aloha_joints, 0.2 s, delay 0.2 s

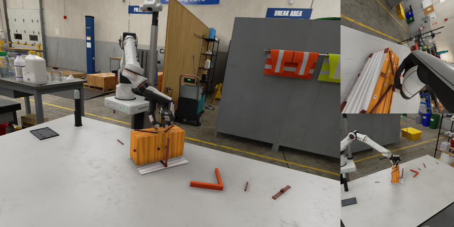R joints -49 40 77 -112 -59 64, 440 654 168, 30 37 -88, -77 63 0, 0, tips 24 56 154, 26 77 157, 9 62 101, -14 57 90, -30 57 81. Torso joints 478. Base. Camera 1132 1136 503, -80 -52 -30, -56 82 10
[-0.863, 0.692, 1.337, -1.947, -1.024, 1.123, 0.00, 0.024, 0.056, 0.154, 0.026, 0.077, 0.157, 0.009, 0.062, 0.101, -0.014, 0.057, 0.090, -0.030, 0.057, 0.081, 0.478, 0.000, 0.000, 0.000]

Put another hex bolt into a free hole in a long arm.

[-0.887, 0.714, 1.319, -1.951, -0.998, 1.128, 0.00, 0.024, 0.057, 0.154, 0.026, 0.077, 0.156, 0.009, 0.062, 0.101, -0.014, 0.057, 0.091, -0.030, 0.057, 0.081, 0.478, 0.000, 0.000, 0.000]
